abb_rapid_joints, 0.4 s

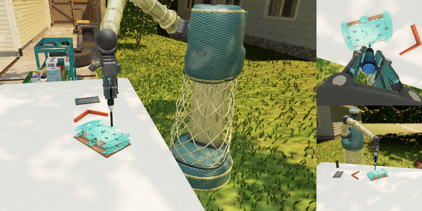R joints 123 16 30 75 142 60 67, 907 -170 219, 0 0 -100, -65 -76 0, 26. Torso joints 631. Base. Camera 1685 487 599, -81 -43 -40, -48 88 3
MoveAbsJ [122.6,15.6,29.7,74.7,141.6,60.1,67.1], vmax, fine, tool0;
g_MoveTo 25.8;
Set_torso [631.4];
Set_base [0.0,0.0,0.0];

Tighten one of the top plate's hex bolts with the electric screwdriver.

MoveAbsJ [122.2,15.5,29.8,74.3,141.5,60.1,66.9], vmax, fine, tool0;
g_MoveTo 0.0;
